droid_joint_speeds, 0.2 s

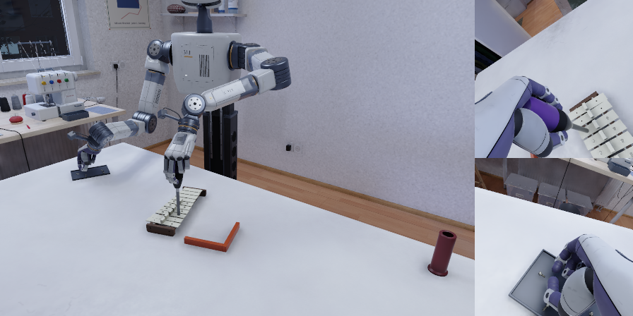R joints 18 7 -6 84 147 108 -58, 521 -364 16, 27 -16 -95, -52 -85 0, 0, tips 17 36 106, 19 58 108, 6 44 74, -10 41 66, -22 39 60. L joints 86 37 -102 80 57 -52 60, 697 208 168, -1 0 -100, -100 -4 1, 27, tips 14 -22 124, 24 -65 125, 7 -65 126, -10 -44 56, -22 -42 51. Torso joints 729. Base. Camera 1510 713 617, -87 -33 -38, -36 93 1

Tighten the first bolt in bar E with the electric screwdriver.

[0.01, 0.00, 0.00, -0.01, 0.00, 0.00, 0.00, 1.00, 0.000, 0.000, 0.000, 0.000, 0.000, 0.000, 0.000, 0.000, 0.000, 0.000, 0.000, 0.000, 0.000, 0.000, 0.000, -0.01, 0.03, 0.01, -0.02, 0.08, 0.10, -0.19, 0.87, 0.000, 0.000, 0.000, 0.000, 0.000, 0.000, 0.000, 0.000, 0.000, 0.000, 0.000, 0.000, 0.000, 0.000, 0.000, 0.000, 0.000, 0.000, 0.00]
